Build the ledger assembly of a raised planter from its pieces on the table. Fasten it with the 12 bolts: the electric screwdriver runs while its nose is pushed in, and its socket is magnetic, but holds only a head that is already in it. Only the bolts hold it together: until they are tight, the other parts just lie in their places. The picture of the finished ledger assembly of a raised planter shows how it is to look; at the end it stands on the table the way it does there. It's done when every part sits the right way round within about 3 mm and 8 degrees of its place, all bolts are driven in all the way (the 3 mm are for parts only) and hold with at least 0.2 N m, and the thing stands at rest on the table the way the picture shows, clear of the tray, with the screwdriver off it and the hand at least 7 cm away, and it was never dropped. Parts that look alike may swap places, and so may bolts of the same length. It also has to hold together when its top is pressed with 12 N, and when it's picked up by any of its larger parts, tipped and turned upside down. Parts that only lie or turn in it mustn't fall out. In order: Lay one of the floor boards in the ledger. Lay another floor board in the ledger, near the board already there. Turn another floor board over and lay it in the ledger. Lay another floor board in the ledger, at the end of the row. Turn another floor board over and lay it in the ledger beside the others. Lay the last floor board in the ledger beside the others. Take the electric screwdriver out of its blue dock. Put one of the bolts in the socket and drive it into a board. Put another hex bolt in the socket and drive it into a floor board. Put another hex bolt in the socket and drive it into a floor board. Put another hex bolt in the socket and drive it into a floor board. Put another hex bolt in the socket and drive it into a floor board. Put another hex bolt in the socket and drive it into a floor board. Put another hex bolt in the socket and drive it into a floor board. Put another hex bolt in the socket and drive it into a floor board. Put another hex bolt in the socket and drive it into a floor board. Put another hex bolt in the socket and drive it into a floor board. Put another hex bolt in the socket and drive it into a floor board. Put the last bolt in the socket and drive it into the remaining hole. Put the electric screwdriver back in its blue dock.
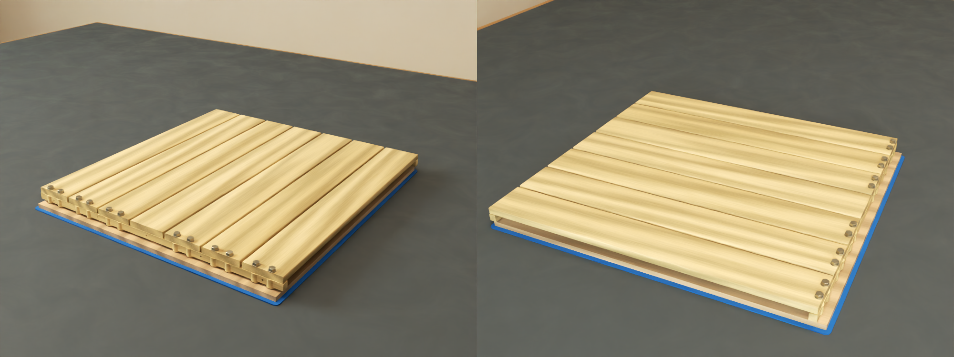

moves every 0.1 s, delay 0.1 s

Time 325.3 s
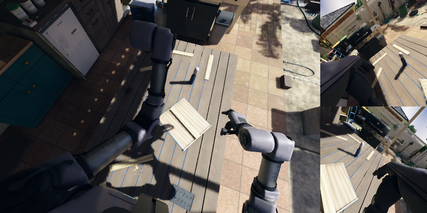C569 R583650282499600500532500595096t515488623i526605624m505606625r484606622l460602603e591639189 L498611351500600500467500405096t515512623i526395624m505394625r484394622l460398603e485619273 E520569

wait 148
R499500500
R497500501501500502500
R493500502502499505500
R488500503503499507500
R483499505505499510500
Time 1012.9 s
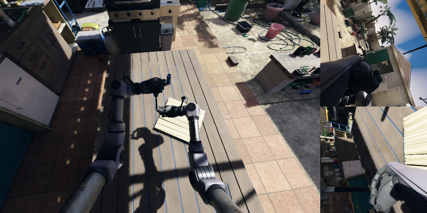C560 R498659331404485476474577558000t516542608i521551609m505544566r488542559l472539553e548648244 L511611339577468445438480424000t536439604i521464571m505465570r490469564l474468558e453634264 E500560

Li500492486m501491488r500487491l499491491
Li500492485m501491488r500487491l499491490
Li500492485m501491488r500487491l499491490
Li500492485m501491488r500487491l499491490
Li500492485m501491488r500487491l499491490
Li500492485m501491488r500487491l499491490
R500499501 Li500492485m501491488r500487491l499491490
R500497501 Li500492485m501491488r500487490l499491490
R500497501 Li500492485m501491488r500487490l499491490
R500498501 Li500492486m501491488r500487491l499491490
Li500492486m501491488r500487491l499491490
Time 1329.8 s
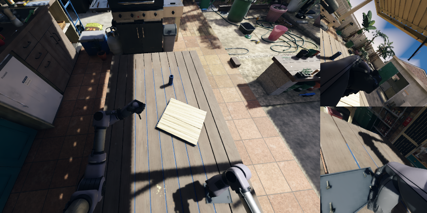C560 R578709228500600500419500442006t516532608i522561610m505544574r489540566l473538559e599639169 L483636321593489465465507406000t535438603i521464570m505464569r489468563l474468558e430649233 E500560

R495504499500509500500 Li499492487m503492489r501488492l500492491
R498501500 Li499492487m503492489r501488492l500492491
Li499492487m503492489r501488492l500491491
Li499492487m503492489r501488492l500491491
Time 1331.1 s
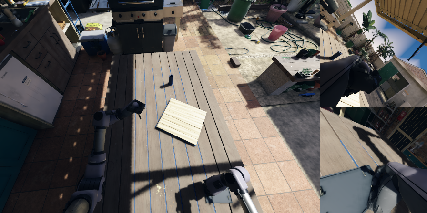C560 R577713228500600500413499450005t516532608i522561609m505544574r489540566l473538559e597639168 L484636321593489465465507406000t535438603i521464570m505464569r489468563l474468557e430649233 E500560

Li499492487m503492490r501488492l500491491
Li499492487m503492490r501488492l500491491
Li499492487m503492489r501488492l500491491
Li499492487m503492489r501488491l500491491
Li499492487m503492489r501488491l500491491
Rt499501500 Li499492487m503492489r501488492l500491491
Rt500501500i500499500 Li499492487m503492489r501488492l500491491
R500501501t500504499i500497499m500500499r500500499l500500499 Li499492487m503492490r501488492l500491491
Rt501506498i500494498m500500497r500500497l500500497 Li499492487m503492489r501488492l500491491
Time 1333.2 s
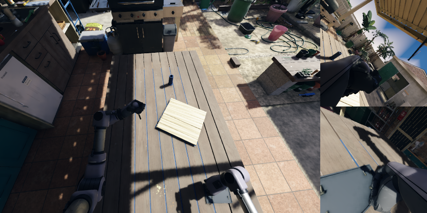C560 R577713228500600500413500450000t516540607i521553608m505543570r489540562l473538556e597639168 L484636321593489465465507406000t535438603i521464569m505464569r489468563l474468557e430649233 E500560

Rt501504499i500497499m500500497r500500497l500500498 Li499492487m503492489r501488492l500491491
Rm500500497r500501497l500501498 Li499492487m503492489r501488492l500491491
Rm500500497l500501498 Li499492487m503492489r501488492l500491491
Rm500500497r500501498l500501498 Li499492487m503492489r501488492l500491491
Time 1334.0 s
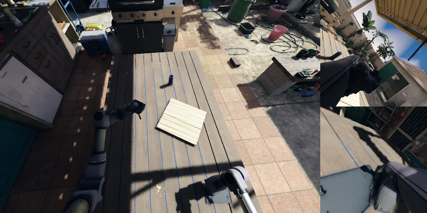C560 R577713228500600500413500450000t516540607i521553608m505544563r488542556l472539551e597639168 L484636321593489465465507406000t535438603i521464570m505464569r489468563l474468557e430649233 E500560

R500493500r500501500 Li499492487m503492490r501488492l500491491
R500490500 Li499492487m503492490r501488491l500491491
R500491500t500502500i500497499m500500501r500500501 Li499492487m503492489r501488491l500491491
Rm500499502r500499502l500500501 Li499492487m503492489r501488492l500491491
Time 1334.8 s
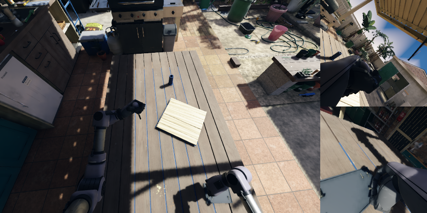C560 R577709228499600500413499450000t516541607i521553609m505544565r488542558l472539553e601637168 L483636321593489465465507406000t535438603i521464570m505464569r489468563l474468557e430649233 E500560

Ri500496498 Li499492487m503492489r501488492l500491491
Li499492487m503492489r501488492l500491491
Li499492487m503492489r501488492l500491491
Li499492487m503492489r501488492l500491491
Li499492487m503492489r501488492l500491491
Li499492487m503492489r501488492l500491491
Li499492487m503492490r501488491l500491491
Li499492487m503492490r501488491l500491491
Li499492487m503492489r501488492l500491491
Li499492487m503492489r501488492l500491491
Li499492487m503492489r501488492l500491491
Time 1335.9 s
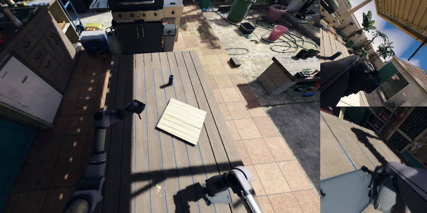C560 R577709228499600500413499450000t516541608i521552609m505544566r488542559l473539553e601637168 L483636321593489465465507406000t535438603i521464570m505464569r489468563l474468557e430649233 E500560

Li499492487m503492489r501488492l500491491
Li499492487m503492489r501488492l500491491
Li499492487m503492489r501488492l500491491
Li499492487m503492489r501488492l500491491
Li499492487m503492489r501488492l500491491
Li499492487m503492489r501488492l500491491
Li499492487m503492489r501488492l500491491
Li499492487m503492489r501488492l500491491
Li499492487m503492489r501488492l500491491
Li499492487m503492489r501488491l500491491
Li499492487m503492489r501488491l500491491
Li499492487m503492490r501488492l500491491
Ri500496497 Li499492487m503492490r501488492l500491491
Li499492487m503492490r501488492l500491491
Li499492487m503492489r501488492l500491491
Li499492487m503492489r501488492l500491491
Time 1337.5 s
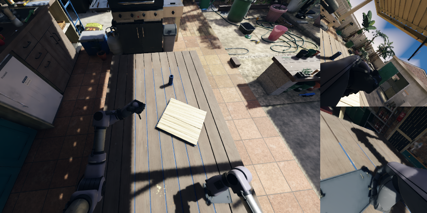C560 R577709228499600500413499450000t516541608i521552609m505544566r488542559l473539553e601637168 L483636321593489465465507406000t535438603i521464569m505464569r489468563l474468557e430649233 E500560

Li499492487m503492489r501488492l500491491
Li499492487m503492489r501488492l500491491
Li499492487m503492489r501488492l500491491
Li499492487m503492489r501488492l500491491
Li499492487m503492489r501488492l500491491
Li499492487m503492489r501488492l500491491
Li499492487m503492489r501488491l500491491
Li499492487m503492489r501488491l500491491
Li499492487m503492489r501488492l500491491
Li499492487m503492489r501488492l500491491
Li499492487m503492490r501488492l500491491
Li499492487m503492489r501488492l500491491
Li499492487m503492489r501488492l500491491
Li499492487m503492489r501488492l500491491
Li499492487m503492489r501488492l500491491
Li499492487m503492489r501488492l500491491
Li499492487m503492490r501488492l500491491
Li499492487m503492490r501488492l500491491
Li499492487m503492489r501488492l500491491
Li499492487m503492489r501488492l500491491
Li499492487m503492489r501488491l500491491
Rt501502499 Li499492487m503492489r501488491l500491491
Li499492487m503492489r501488492l500491491
Li499492487m503492489r501488492l500491491
Li499492487m503492489r501488492l500491491
Li499492487m503492489r501488492l500491491
Li499492487m503492489r501488492l500491491
Li499492487m503492489r501488492l500491491
Li499492487m503492489r501488492l500491491
Li499492487m503492490r501488492l500491491
Li499492487m503492490r501488492l500491491
Li499492487m503492489r501488492l500491491
R500493501 L503494503499501500500i499492487m503492489r501488492l500491491
R499479502499501500500 L508483508497503500500i499492488m503492489r501488492l500491491
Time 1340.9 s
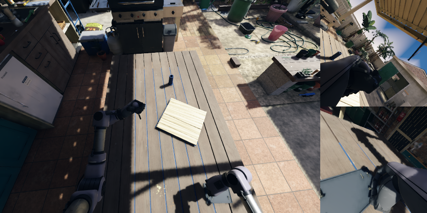C560 R577709228499600500413499450000t516541607i521552609m505544566r488542559l473539553e601637168 L483636321593489465465507406000t535438603i521464570m505464569r489468563l474468557e430649233 E500560

R497469506497504500500 L514472513494505500500i499492488m503492489r501488492l500491491
R491469513493508501500 L517465516493507500500i499492487m503492489r501488491l500491491
R485475517490512502500 L517462517493508499500i499492487m503492489r501488491l500491491
R482483519489514503500 L517461518492507499500t499497499i499492487m503492489r501488491l500491491
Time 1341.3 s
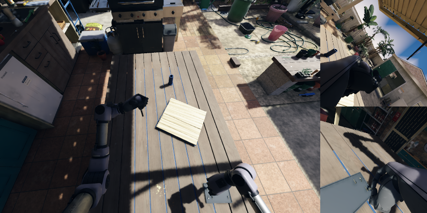C560 R574696231498600492409495458000t516541607i521552609m505544566r488542559l473539553e609633173 L490623326589484458457499410000t535438603i521463570m505464569r489468563l474468557e436644245 E500560

R483489519488514503500 L519462518492507500500i499492487m503492489r501488492l500491491
R483492519488513503500 L519462518492507500500i499492487m503492489r501488492l500491491
R482493521488513504500 L519461519492507499500i499492487m503492489r501488492l500491491
R482493520488513504500 L520461519492507499500i499492487m503492489r501488492l500491491
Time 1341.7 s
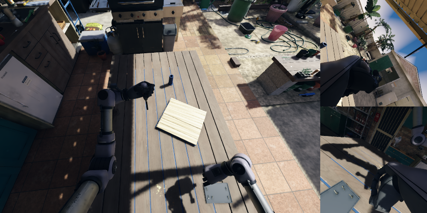C560 R567692238492597478404487476000t516541607i521552609m505544566r488542559l473539553e605638179 L497609333585478452449490415000t535438604i521463570m505464569r489468563l474468557e442638255 E500560

R483492520488513503500 L520464518493507499500i499492487m503492489r501488492l500491491
R483492520487513503500 L516469515494506500500i499492487m503492489r501488492l500491491
R482493520487513504500 L511478511495504500500i499492487m503492489r501488492l500491491
R482494520487513504500 L505489505i499492487m503492489r501488492l500491491
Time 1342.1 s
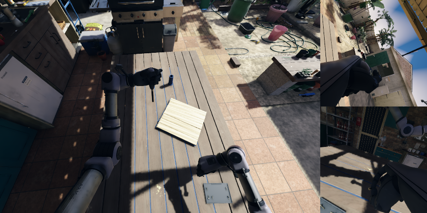C560 R559688246481591462402479499000t516541607i521552609m505544566r488542559l473539553e599645188 L505593340579470446439482423000t535438604i521463570m505464569r489468563l474468557e448626267 E500560

R483494519487512503500 Li499492487m503492489r501488492l500491491
R482493519487511504500 Li499492487m503492489r501488491l500491491
R482493521487511504500 L500499500i499492487m503492489r501488491l500491491
R483494522487512503500 Li499492487m503492489r501488491l500491491
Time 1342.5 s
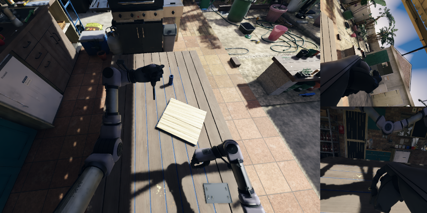C560 R550685254468580449405476522000t516541607i521552609m505544566r488542559l473539553e592649196 L506590341578469445438480424000t535438604i521463570m505464569r489468563l474468557e449624269 E500560

R483494521486511504500 Li499492487m503492489r501488492l500491491
R484495520486511504500 Li499492487m503492489r501488492l500491491
R484495521486511503500 Li499492487m503492489r501488492l500491491
R483494520486510503500 Li499492487m503492489r501488492l500491491
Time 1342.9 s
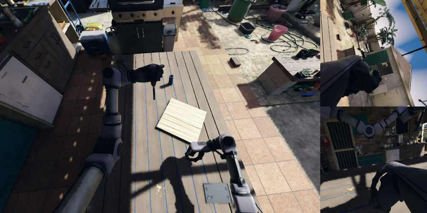C560 R542681265453563439413478545000t516541607i521552609m505544566r488542559l473539553e585652206 L506590341578469445438480424000t535438604i521463570m505464569r489468563l474468557e450624269 E500560

R483494520486509503500 Li499492487m503492489r501488492l500491491
R484495520485509503500 Li499492487m503492489r501488492l500491491
R484495521485510503500 Li499492487m503492489r501488492l500491491
R484496522485509503500 Li499492487m503492489r501488492l500491491
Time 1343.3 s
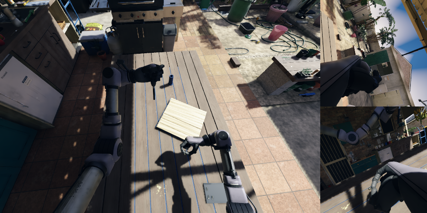C560 R535678272443548434420485558000t516541607i521552609m505544566r488542559l473539553e580653211 L506590341578469445438480424000t535438604i521463570m505464569r489468563l474468557e450624269 E500560

R484496522484509502500 Li499492487m503492489r501488491l500491491
R483495522484509502500 Li499492487m503492489r501488491l500491491
R484495521484508502500 Li499492487m503492489r501488491l500491491
R485495521484507501500 Li499492487m503492489r501488492l500491491
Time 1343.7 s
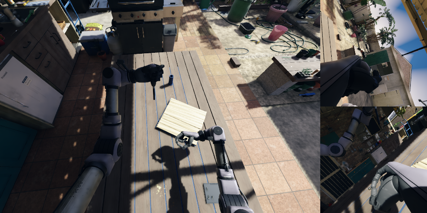C560 R527675282432529433429498571000t516541607i521552609m505544566r488542559l473539553e574653217 L506590341578469445438480424000t535438604i521463570m505464569r489468563l474468557e450624269 E500560

R485495522484507500500 Li499492487m503492489r501488492l500491491
R485496522484508500500 Li499492487m503492489r501488492l500491491
R485496521484508500500 Li499493487m503492489r501488492l500491491
R485496521484507500500 L500500500i499493487m503492489r501488492l500491491
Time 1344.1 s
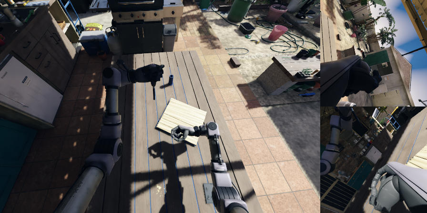C560 R520673292425511435437516576000t516541607i521552609m505544566r488542559l473539553e569653224 L506590341578469445438480424000t535438604i521463570m505464569r489468563l474468557e450624269 E500560

R484496521484506500500 Li499493487m503492489r501488492l500491491
R484496521483507499500 Li499493487m503492489r501488492l500491491
R484496521483507498500 Li499493486m503492489r501488492l500491491
R485496521484507497500 Li499493486m503492489r501488491l500491491
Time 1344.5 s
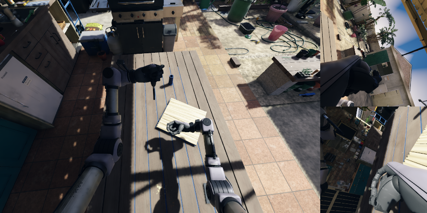C560 R513670301418495442445536575000t516541607i521552609m505544566r488542559l473539553e563651229 L506590341578469445438480424000t535438604i521463570m505464569r489468563l474468557e449624269 E500560

R486496521484507497500 Li499493486m503492489r501488491l500491491
R486497521483507497500 Li499492487m503492489r501488492l500491491
R486497520484506497500 Li499492487m503492489r501488492l500491491
R487496518485506497500 Li499492487m503492489r501488492l500491491
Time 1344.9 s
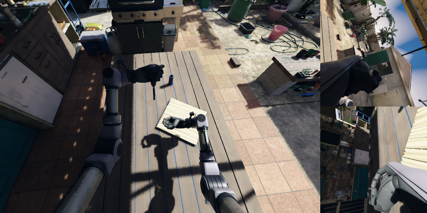C560 R506668311413485453454557568000t516541607i521552609m505544566r488542559l473539553e557650234 L506590341578469445438480424000t535438604i521463569m505464569r489468563l474468557e449624269 E500560

R490496514489505498500 Li499492487m503492489r501488492l500491491
R495498507495502499500 Li499493487m503492489r501488492l500491491
Li499493487m503492489r501488492l500491491
Li499492487m503492489r501488492l500491491
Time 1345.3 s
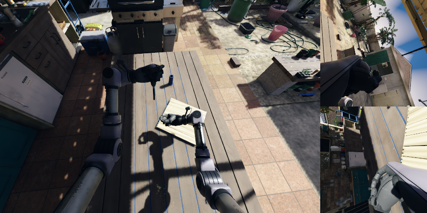C560 R502667317410481462459569560000t516541607i521552609m505544566r488542559l473539553e554648238 L506590341578469445438480424000t535438604i521463569m505464569r489468563l474468557e450624269 E500560

Li499492486m503492489r501488492l500491491
Li499492486m503492489r501488492l500491491
Li499493487m503492489r501488491l500491491 B506497499
Li499492487m503492489r501488491l500491491 B518493496
Li499492487m503492489r501488492l500491491 B532487494
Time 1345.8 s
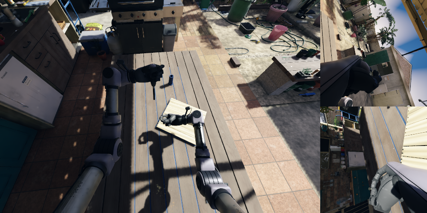C560 R502667317410481462459568561000t516541607i521552609m505544566r488542559l473539553e554648239 L506590341578469445438480424000t535438604i521463569m505464569r489468563l474468557e450624269 E500560

Li499492487m503492489r501488492l500491491 B543483492
Li499493487m503492489r501488492l500491491 B551480490
Li499493486m503492489r501488492l500491491 B554479489
Li499493486m503492489r501488492l500491491 B553479489
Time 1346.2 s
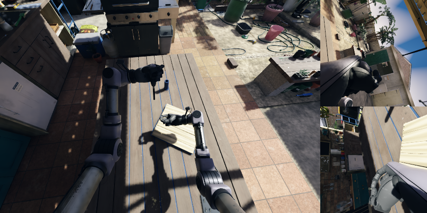C560 R505667323410481461459568561000t516541607i521552609m505544566r488542559l473539553e557648244 L509590347578469446439480424000t535438604i521463569m505464569r489468563l474468557e453624274 E500560

Li499492486m503492489r501488492l500491491 B549480490
Li499492487m503492489r501488492l500491491 B539484492
Li499492487m503492490r501488492l500491491 B528488495
Li499493487m503492490r501488492l500491491 B515494497
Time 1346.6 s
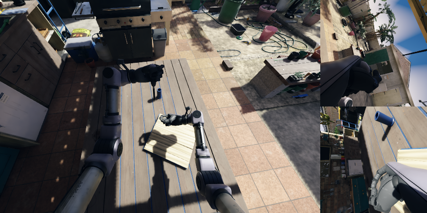C560 R506663321411481459458568560000t516541607i521552609m505544566r488542559l473539553e559645243 L509587345579469447440480423000t535438604i521463569m505464569r489468563l474468557e455621272 E500560

Li499493486m503492489r501488491l500491491
Li499493486m503492489r501488491l500491491
Li499492486m503492489r501488492l500491491
Li499492487m503492489r501488492l500491491
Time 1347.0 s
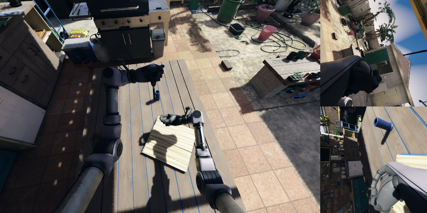C560 R498666319410481460459568560000t516541607i521552609m505544566r488542559l473539553e551647241 L502589343578469446439480423000t535438604i521463569m505464569r489468563l474468557e446623270 E500560

Li499492487m503492489r501488492l500491491
Li499492487m503492489r501488492l500491491
Li499493487m503492489r501488492l500491491
Li499493487m503492489r501488492l500491491
Li499492486m503492489r501488492l500491491
Li499492486m503492489r501488492l500491491
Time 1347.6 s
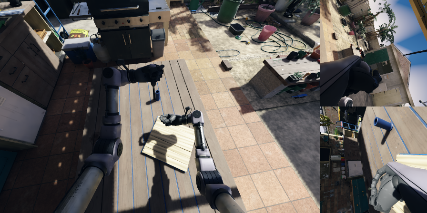C560 R499666319410481460459568560000t516541607i521552609m505544566r488542559l473539553e551647241 L502589343578469446439480423000t535438604i521463569m505464569r489468563l474468557e447623270 E500560

Li499492487m503492489r501488492l500491491
Li499492487m503492490r501488492l500491491
Li499492487m503492490r501488492l500491491
Li499493487m503492489r501488491l500491491
Li499493486m503492489r501488491l500491491
Li499493486m503492489r501488491l500491491
Li499492487m503492489r501488492l500491491
Li499492487m503492489r501488492l500491491
Li499492487m503492490r501488492l500491491
Li499492487m503492489r501488492l500491491
Li499493487m503492489r501488492l500491491
Li499493486m503492489r501488492l500491491
Li499492486m503492489r501488492l500491491
Li499492487m503492489r501488492l500491491
Li499492487m503492489r501488492l500491491
Li499492487m503492489r501488492l500491491
Li499493487m503492489r501488492l500491491
Li499493486m503492489r501488492l500491491
Li499493486m503492489r501488492l500491491
Li499492487m503492490r501488492l500491491
Li499492487m503492490r501488492l500491491
Li499492487m503492489r501488491l500491491
Li499493486m503492489r501488491l500491491
Li499493486m503492489r501488492l500491491
Li499492487m503492489r501488492l500491491
Li499492487m503492489r501488492l500491491
Li499492487m503492489r501488492l500491491
Li499493487m503492489r501488492l500491491
Li499493487m503492489r501488492l500491491
Li499492486m503492489r501488492l500491491
Li499492486m503492489r501488492l500491491
Li499492487m503492489r501488492l500491491
Li499492487m503492489r501488492l500491491
Li499492487m503492489r501488492l500491491
Li499493487m503492489r501488491l500491491
Li499493486m503492489r501488491l500491491
Li499492486m503492489r501488492l500491491
Li499492487m503492490r501488492l500491491
Li499492487m503492490r501488492l500491491
Li499492487m503492490r501488492l500491491
Li499493487m503492489r501488492l500491491
Li499493486m503492489r501488492l500491491
Li499492486m503492489r501488492l500491491
Li499492487m503492489r501488492l500491491
Li499492487m503492489r501488492l500491491
Li499492487m503492489r501488492l500491491
Li499493487m503492489r501488491l500491491
Li499493486m503492489r501488491l500491491
Li499492486m503492489r501488492l500491491
Li499492487m503492489r501488492l500491491
Li499492487m503492489r501488492l500491491
Li499492487m503492489r501488492l500491491
Li499493487m503492489r501488492l500491491
Li499493487m503492489r501488492l500491491
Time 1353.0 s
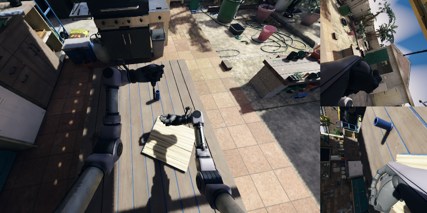C560 R499666319410481460459568560000t516541607i521552609m505544566r488542559l473539553e551647241 L502589343578469446439480423000t535438604i521463569m505464569r489468563l474468557e447623270 E500560

Li499492486m503492489r501488492l500491491
Li499492486m503492489r501488492l500491491
Li499492487m503492489r501488492l500491491
Li499492487m503492490r501488492l500491491
Li499492487m503492490r501488492l500491491
Li499493486m503492489r501488491l500491491
Li499493486m503492489r501488491l500491491
Li499492487m503492489r501488492l500491491
Li499492487m503492489r501488492l500491491
Li499492487m503492489r501488492l500491491
Li499492487m503492489r501488492l500491491
Li499492487m503492489r501488492l500491491
Li499493487m503492489r501488492l500491491
Li499493486m503492489r501488492l500491491
Li499492486m503492489r501488492l500491491
Li499492487m503492489r501488492l500491491
R496497506500502499500 L502507499500498501500i499492487m503492489r501488492l500491491
R491492514499506498500 L504518497500496502500i499492487m503492489r501488492l500491491
R488488518499509497500 L506526495500494503500i499493487m503492489r501488492l500491491
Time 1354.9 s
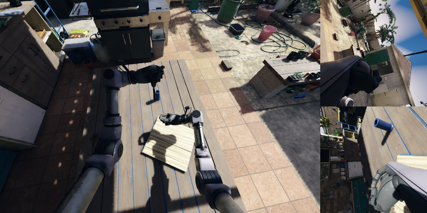C560 R497665321409482463461569561000t516541607i521552609m505544566r488542559l473539553e550647241 L503592343580469448441479422000t535438604i521463569m505464569r489468563l474468557e447624270 E500560

R486486520499509497500 L507529494501493503500i499493486m503492489r501488491l500491491
R489486517499507498500 L507528495501493503500i499492486m503492489r501488491l500491491
R494486513500504499500 L506527496500494502500i499492487m503492490r501488492l500491491
R498490507500502499500 L504519497500496502500i499492487m503492490r501488492l500491491
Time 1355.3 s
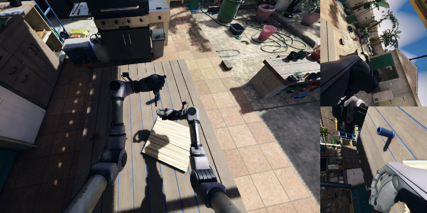C560 R492659329405484473470571564000t516541607i521552609m505544566r488542559l473539553e545646243 L506604341586473456450478416000t535438604i521463569m505464569r489468563l474468557e450632262 E500560

Li499492487m503492490r501488492l500491491
Li499493487m503492489r501488492l500491491
Li499493487m503492489r501488492l500491491
L501500500i499492486m503492489r501488492l500491491
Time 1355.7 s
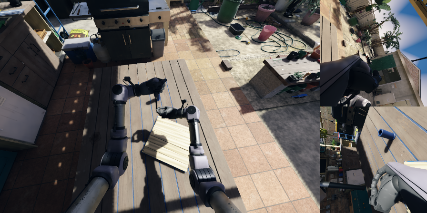C560 R492657331405485474472571564000t516541607i521552609m505544566r488542559l473539553e544645243 L506608341587474458452477415000t535438604i521463569m505464569r489468563l474468557e451634259 E500560

Li499492486m503492489r501488492l500491491
Li499492487m503492489r501488492l500491491
Li499492487m503492489r501488492l500491491
Li499492487m503492489r501488492l500491491
Li499493487m503492489r501488492l500491491
Li499493486m503492489r501488492l500491491
Li499493486m503492489r501488492l500491491
Li499492487m503492489r501488491l500491491
Li499492487m503492489r501488491l500491491
Li499492487m503492489r501488492l500491491
Li499492487m503492489r501488492l500491491
Li499492487m503492489r501488492l500491491
Li499493487m503492489r501488492l500491491
Li499493487m503492489r501488492l500491491
Li499492486m503492489r501488492l500491491
Li499492486m503492489r501488492l500491491
Li499492487m503492489r501488492l500491491
Li499492487m503492490r501488492l500491491
Li499492487m503492490r501488492l500491491
Li499493487m503492489r501488492l500491491
Li499493486m503492489r501488492l500491491
Li499493486m503492489r501488491l500491491
Li499492487m503492489r501488491l500491491
Li499492487m503492489r501488492l500491491
Li499492487m503492489r501488492l500491491
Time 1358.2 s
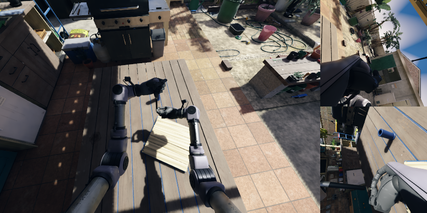C560 R492657331405485474472571564000t516541607i521552609m505544566r488542559l473539553e544645243 L507608341587474458452477415000t535438604i521463569m505464569r489468563l474468557e452634259 E500560

Li499492487m503492489r501488492l500491491
Li499492487m503492489r501488492l500491491
Li499492487m503492489r501488492l500491491
Li499493487m503492489r501488492l500491491
Li499493487m503492489r501488492l500491491
Li499492487m503492489r501488492l500491491
Li499492487m503492489r501488492l500491491
Li499492487m503492489r501488492l500491491
Li499493487m503492489r501488492l500491491
Li499493486m503492489r501488492l500491491
Li499492486m503492489r501488492l500491491
Li499492487m503492489r501488492l500491491
Li499492487m503492490r501488492l500491491
Li499492487m503492490r501488492l500491491
Li499493487m503492489r501488491l500491491
Li499493486m503492489r501488491l500491491
Li499492486m503492489r501488492l500491491
Li499492487m503492489r501488492l500491491
Li499492487m503492489r501488492l500491491
Li499492487m503492489r501488492l500491491
Li499492487m503492489r501488492l500491491
R501498501 Li499492487m503492489r501488492l500491491
R501496502 Li499493487m503492489r501488492l500491491
R501495503 Li499493487m503492489r501488492l500491491
R501494502 Li499492487m503492489r501488492l500491491
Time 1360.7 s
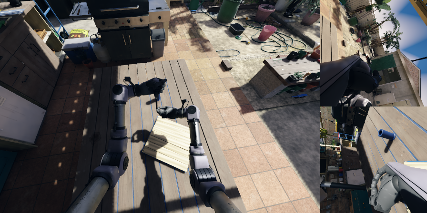C560 R492657331405485474472571564000t516541607i521552609m505544566r488542559l473539553e544645244 L507608341587474458452477415000t535438604i521463569m505464569r489468563l474468557e452634259 E500560

R501495501 Li499492486m503492489r501488492l500491491
R501498501 Li499492487m503492489r501488492l500491491
Li499492487m503492489r501488492l500491491
Li499492487m503492489r501488492l500491491
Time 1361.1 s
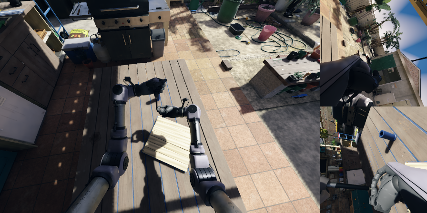C560 R493655331405485474472571564000t516541607i521552609m505544566r488542559l473539553e544645244 L507608341587474458452477415000t535438604i521463569m505464569r489468563l474468557e452634259 E500560

Li499493487m503492489r501488491l500491491
Li499493486m503492489r501488491l500491491
Li499492486m503492489r501488492l500491491
Li499492487m503492490r501488492l500491491
Li499492487m503492490r501488492l500491491
Li499492487m503492490r501488492l500491491
Li499492487m503492489r501488492l500491491
Li499493487m503492489r501488492l500491491
Li499493487m503492489r501488492l500491491
R499499500 Li499492486m503492489r501488492l500491491
R498497501 Li499492486m503492489r501488492l500491491
R499496501 Li499492487m503492489r501488492l500491491
Li499492487m503492489r501488492l500491491
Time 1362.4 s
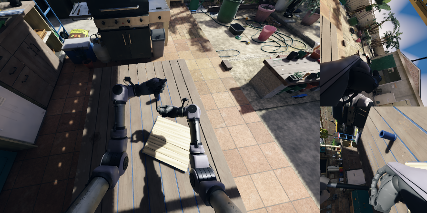C560 R492654332405485474472571564000t516541607i521552609m505544566r488542559l473539553e544645244 L507608341587474458452477415000t535438604i521463569m505464569r489468563l474468557e452634259 E500560

Li499492487m503492489r501488492l500491491
Li499493487m503492489r501488492l500491491
Li499493487m503492489r501488491l500491491
Li499492487m503492489r501488491l500491491
Li499492487m503492489r501488492l500491491
Li499492487m503492489r501488492l500491491
Li499492487m503492489r501488492l500491491
Li499493487m503492489r501488492l500491491
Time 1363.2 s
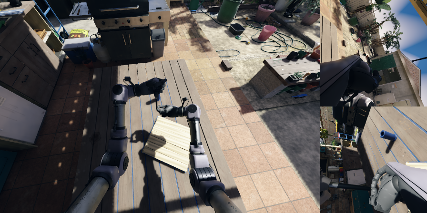C560 R492654332405485474471571564000t516541607i521552609m505544566r488542559l473539553e544644244 L507608341587474458452477415000t535438604i521463569m505464569r489468563l474468557e452634259 E500560

Li499493487m503492489r501488492l500491491
Li499492487m503492489r501488492l500491491
Li499492487m503492489r501488492l500491491
Li499492487m503492489r501488492l500491491
Li499493487m503492489r501488492l500491491
Li499493486m503492489r501488492l500491491
Li499493486m503492489r501488491l500491491
Li499492487m503492489r501488491l500491491
Li499492487m503492489r501488492l500491491
Li499492487m503492489r501488492l500491491
Li499492487m503492489r501488492l500491491
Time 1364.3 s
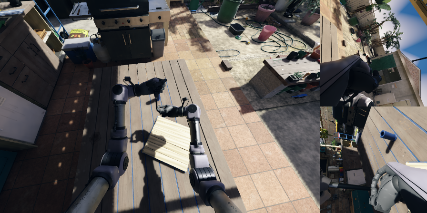C560 R492654332405485474471571564000t515541607i521552609m505544566r488542559l473539553e544644244 L507608341587474458452477415000t535438604i521463569m505464569r489468563l474468557e452634259 E500560

Li499492487m503492489r501488492l500491491
Li499492487m503492489r501488492l500491491
Li499492487m503492489r501488492l500491491
Li499492487m503492489r501488492l500491491
Li499493487m503492489r501488492l500491491
Li499493487m503492489r501488492l500491491
Li499492487m503492489r501488492l500491491
Li499492487m503492489r501488492l500491491
Li499492487m503492490r501488492l500491491
Li499493487m503492490r501488491l500491491
Li499493487m503492489r501488491l500491491
Li499492487m503492489r501488492l500491491
Rt501502500i500497498 Li499492487m503492489r501488492l500491491
Rt501501500i500499499 Li499492487m503492489r501488492l500491491
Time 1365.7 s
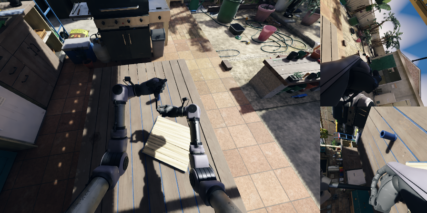C560 R492654332405485474471571564000t515541607i521552609m505544566r488542559l473539553e544644244 L507608341587474458452477415000t535438604i521463569m505464569r489468563l474468557e452634259 E500560

Rt500499500i500501500 Li499493487m503492489r501488492l500491491
Li499493487m503492489r501488492l500491491
Rt500498500i500501500 Li499492487m503492489r501488492l500491491
Rt500498500i500501500 Li499492487m503492489r501488492l500491491
Rt500496500i500503500 Li499492487m503492489r501488492l500491491
